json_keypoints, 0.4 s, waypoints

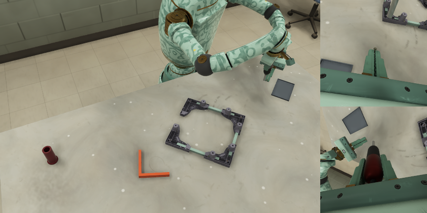R 561 -156 290, -6 40 -91, -4 -92 -40, 32. L 554 -23 102, 14 -78 -61, -98 -18 0, 2. Base. Camera 774 -1204 1086, -41 51 -75, 78 63 0
{"right": {"points": [568.2, -204.2, 399.5, 561.8, -132.5, 300.1, 559.5, -179.7, 279.5]}, "left": {"points": [537.4, 70.5, 174.5, 543.4, -25.3, 101.7, 564.7, -21.4, 101.5]}, "base": [0.0, 0.0, 0.000]}

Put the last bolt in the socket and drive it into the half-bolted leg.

{"right": {"points": [575.7, -166.2, 383.9, 565.3, -107.5, 279.3, 565.0, -125.7, 271.0]}, "left": {"points": [537.0, 70.3, 174.7, 543.8, -25.4, 101.9, 563.5, -21.8, 101.8]}, "base": [0.1, 0.0, 0.001]}
